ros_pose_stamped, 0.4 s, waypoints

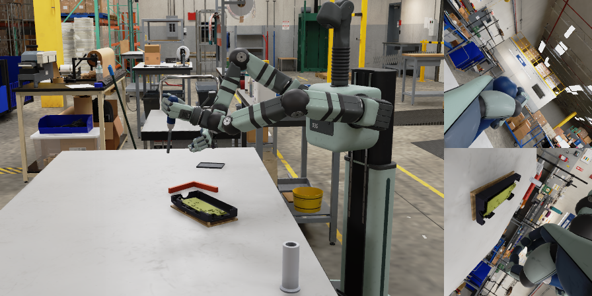R 583 -174 166, 92 -2 -40, 2 100 1, 0, tips 15 32 90, 16 42 92, 5 38 53, -9 36 47. L 690 -145 366, 39 -84 38, -90 -44 -5, 0, tips 30 -55 85, 17 -29 64, 4 -27 62, -8 -24 58. Base. Camera 1300 1561 589, -43 -88 -22, -90 44 -1
right_pose: {position: {x: 0.5831, y: -0.1740, z: 0.1659}, orientation: {x: 0.012, y: 0.837, z: -0.002, w: 0.547}}
right_gripper: {position: 0.0000}
right_thumb: {thumb_x: 0.0147, thumb_y: 0.0315, thumb_z: 0.0902}
right_index: {index_x: 0.0164, index_y: 0.0416, index_z: 0.0916}
right_middle: {middle_x: 0.0055, middle_y: 0.0377, middle_z: 0.0530}
right_ring: {ring_x: -0.0087, ring_y: 0.0361, ring_z: 0.0473}
left_pose: {position: {x: 0.6898, y: -0.1449, z: 0.3656}, orientation: {x: 0.461, y: -0.310, z: 0.712, w: 0.429}}
left_gripper: {position: 0.0000}
left_thumb: {thumb_x: 0.0304, thumb_y: -0.0547, thumb_z: 0.0853}
left_index: {index_x: 0.0167, index_y: -0.0292, index_z: 0.0638}
left_middle: {middle_x: 0.0045, middle_y: -0.0269, middle_z: 0.0618}
left_ring: {ring_x: -0.0076, ring_y: -0.0236, ring_z: 0.0576}
base: {forward: 0.0000, left: 0.0000, turn_left: 0.000}

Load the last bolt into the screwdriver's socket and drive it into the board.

right_pose: {position: {x: 0.6124, y: -0.1316, z: 0.1714}, orientation: {x: -0.015, y: 0.794, z: 0.015, w: 0.607}}
right_thumb: {thumb_x: 0.0159, thumb_y: 0.0411, thumb_z: 0.0850}
right_index: {index_x: 0.0181, index_y: 0.0319, index_z: 0.0852}
right_middle: {middle_x: 0.0054, middle_y: 0.0380, middle_z: 0.0536}
right_ring: {ring_x: -0.0087, ring_y: 0.0362, ring_z: 0.0472}
left_pose: {position: {x: 0.6897, y: -0.1476, z: 0.3552}, orientation: {x: 0.459, y: -0.309, z: 0.713, w: 0.430}}
left_thumb: {thumb_x: 0.0283, thumb_y: -0.0632, thumb_z: 0.0794}
left_index: {index_x: 0.0183, index_y: -0.0363, index_z: 0.0419}
left_middle: {middle_x: 0.0055, middle_y: -0.0370, middle_z: 0.0459}
left_ring: {ring_x: -0.0091, ring_y: -0.0377, ring_z: 0.0440}
base: {forward: 0.0000, left: 0.0002, turn_left: 0.000}
